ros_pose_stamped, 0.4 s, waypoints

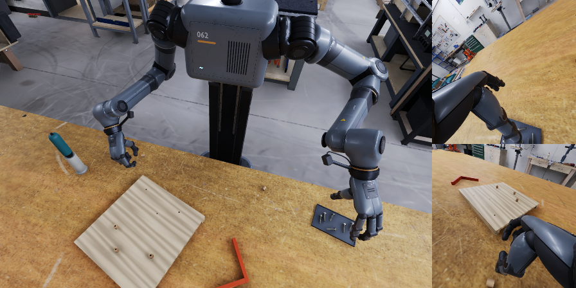R 356 -304 819, -16 38 -91, 98 17 -11, 12, tips 17 26 107, 26 66 109, 6 44 75, -13 40 67. L 456 446 951, 0 0 -100, -90 -43 0, 96, tips 17 13 122, 29 -106 123, 6 -107 125, -18 -107 121. Base. Camera 780 136 1542, -63 -15 -76, -25 97 2
right_pose: {position: {x: 0.3556, y: -0.3044, z: 0.8192}, orientation: {x: -0.637, y: -0.741, z: -0.092, w: 0.190}}
right_gripper: {position: 0.0124}
right_thumb: {thumb_x: 0.0174, thumb_y: 0.0260, thumb_z: 0.1073}
right_index: {index_x: 0.0257, index_y: 0.0663, index_z: 0.1089}
right_middle: {middle_x: 0.0056, middle_y: 0.0436, middle_z: 0.0750}
right_ring: {ring_x: -0.0131, ring_y: 0.0402, ring_z: 0.0666}
left_pose: {position: {x: 0.4558, y: 0.4461, z: 0.9512}, orientation: {x: 0.845, y: -0.534, z: 0.000, w: 0.002}}
left_gripper: {position: 0.0960}
left_thumb: {thumb_x: 0.0169, thumb_y: 0.0127, thumb_z: 0.1219}
left_index: {index_x: 0.0291, index_y: -0.1060, index_z: 0.1235}
left_middle: {middle_x: 0.0056, middle_y: -0.1069, middle_z: 0.1246}
left_ring: {ring_x: -0.0180, ring_y: -0.1070, ring_z: 0.1210}
base: {forward: 0.0000, left: 0.0000, turn_left: 0.000}

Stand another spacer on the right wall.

right_pose: {position: {x: 0.2911, y: -0.3186, z: 0.7922}, orientation: {x: -0.685, y: -0.687, z: -0.119, w: 0.212}}
right_gripper: {position: 0.0132}
right_thumb: {thumb_x: 0.0174, thumb_y: 0.0263, thumb_z: 0.1073}
right_index: {index_x: 0.0260, index_y: 0.0663, index_z: 0.1092}
right_middle: {middle_x: 0.0056, middle_y: 0.0436, middle_z: 0.0751}
right_ring: {ring_x: -0.0133, ring_y: 0.0402, ring_z: 0.0667}
left_pose: {position: {x: 0.4564, y: 0.4456, z: 0.9511}, orientation: {x: 0.844, y: -0.536, z: -0.001, w: 0.001}}
base: {forward: 0.0002, left: 0.0000, turn_left: -0.001}
